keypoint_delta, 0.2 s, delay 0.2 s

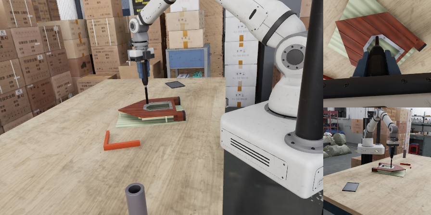R -101 235 1107, 0 100 0, 73 0 68, 30. Base. Camera 427, -3 34 94, 100 8 0

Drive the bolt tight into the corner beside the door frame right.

R501506500521500519477500479 B500500500
